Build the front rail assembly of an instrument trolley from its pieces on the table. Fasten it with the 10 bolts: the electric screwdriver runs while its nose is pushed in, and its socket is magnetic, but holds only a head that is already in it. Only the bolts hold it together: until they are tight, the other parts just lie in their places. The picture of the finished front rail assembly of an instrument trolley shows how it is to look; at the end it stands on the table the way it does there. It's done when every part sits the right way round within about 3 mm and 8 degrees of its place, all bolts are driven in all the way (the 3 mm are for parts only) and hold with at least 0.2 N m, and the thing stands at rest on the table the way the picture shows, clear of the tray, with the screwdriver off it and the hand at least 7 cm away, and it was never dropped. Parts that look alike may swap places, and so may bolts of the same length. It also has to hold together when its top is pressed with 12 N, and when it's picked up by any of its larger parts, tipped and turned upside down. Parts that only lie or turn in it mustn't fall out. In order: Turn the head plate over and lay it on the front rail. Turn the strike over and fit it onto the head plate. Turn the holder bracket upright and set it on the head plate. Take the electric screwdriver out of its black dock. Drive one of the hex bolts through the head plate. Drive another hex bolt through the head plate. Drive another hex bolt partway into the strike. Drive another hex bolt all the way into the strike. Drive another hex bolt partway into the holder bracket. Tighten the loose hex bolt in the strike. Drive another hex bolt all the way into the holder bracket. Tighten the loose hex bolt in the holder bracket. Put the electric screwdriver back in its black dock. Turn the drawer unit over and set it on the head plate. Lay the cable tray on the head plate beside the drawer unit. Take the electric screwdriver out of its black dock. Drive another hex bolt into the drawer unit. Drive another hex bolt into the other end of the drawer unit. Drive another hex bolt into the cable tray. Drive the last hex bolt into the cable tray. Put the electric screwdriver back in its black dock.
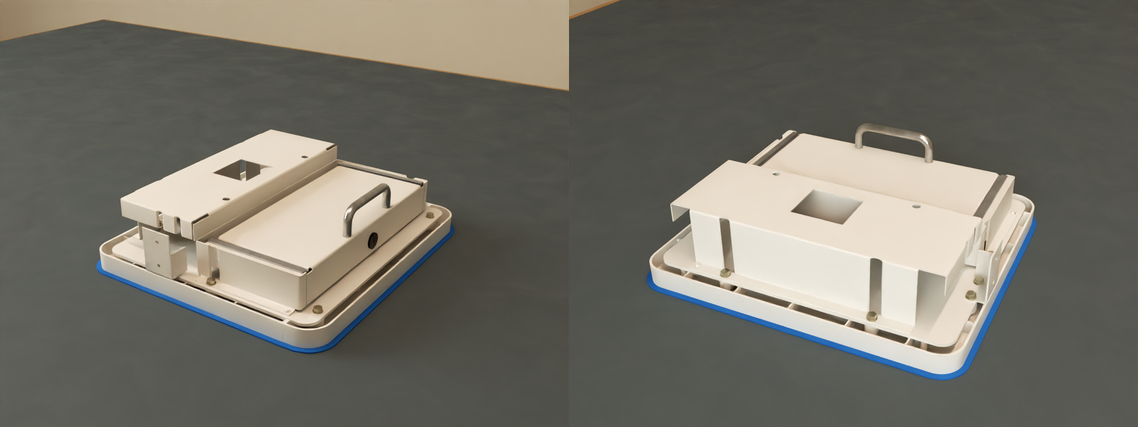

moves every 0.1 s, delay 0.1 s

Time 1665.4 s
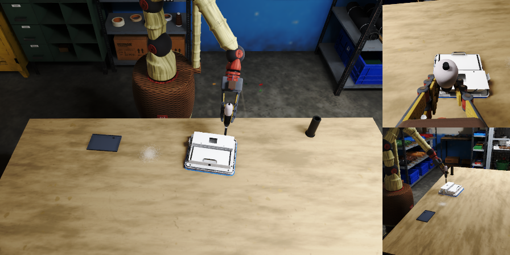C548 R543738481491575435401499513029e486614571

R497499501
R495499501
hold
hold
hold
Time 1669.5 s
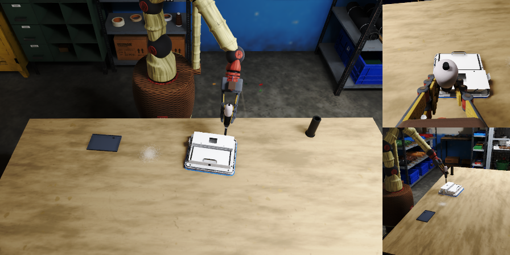C548 R543739481491575435401499513029e485616571

hold
hold
hold
hold
R499502501
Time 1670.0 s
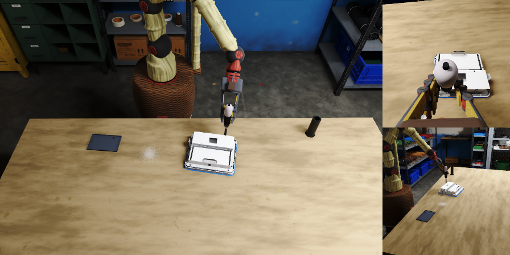C548 R543739481491575435401499513029e485616571

hold
hold
hold
hold
R499502501
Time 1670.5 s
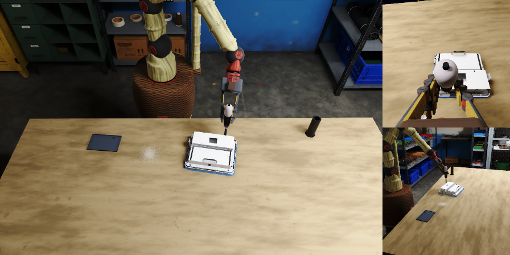C548 R543739481491575434401499513029e485616571

hold
hold
hold
hold
R499502501
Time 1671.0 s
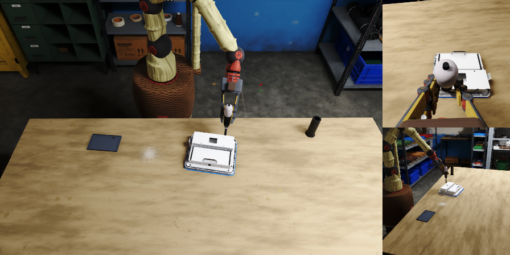C548 R543739481491575434401499513029e486616571

hold
hold
hold
hold
hold
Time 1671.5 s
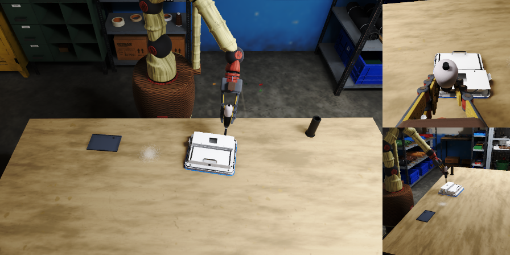C548 R543739481491575434401499512029e485616571

hold
hold
hold
Re491520506
R499502501
hold
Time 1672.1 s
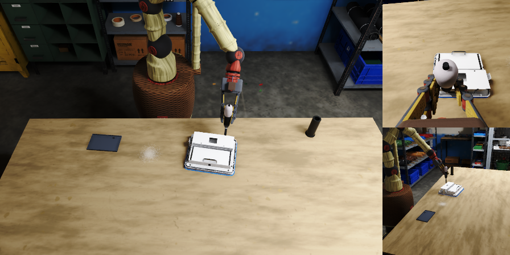C548 R544739481490575435401498513029e484618572

hold
hold
hold
R499502501
hold
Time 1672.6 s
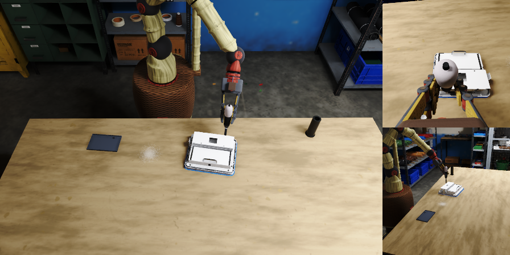C548 R543739481490575435401498513029e483620573

hold
hold
hold
hold
hold
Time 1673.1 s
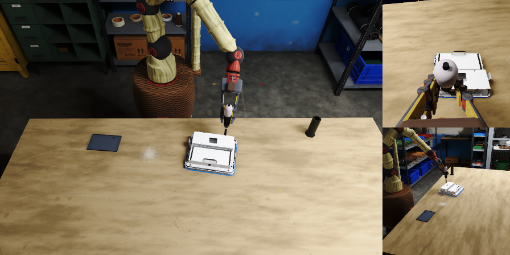C548 R543739481491575434401499513029e483620573

R499498501
R499495502
R499493502
R499492502
R499489502
